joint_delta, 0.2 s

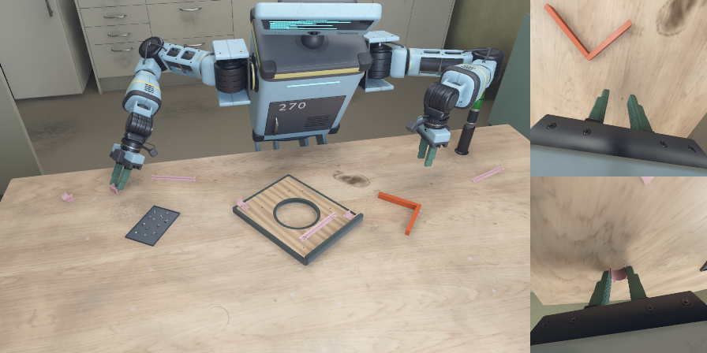R joints 118 139 -116 127 -142 43 -117, 198 -658 23, 40 -46 -79, 76 65 0, 27. L joints 130 70 -96 130 -86 90 150, 397 303 131, 0 0 -100, -100 0 0, 33. Torso joints 347. Base. Camera 1366 -363 876, -79 13 -60, 18 98 -1

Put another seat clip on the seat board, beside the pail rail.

R476497538504554510485495 L497500498499498498500500 T502
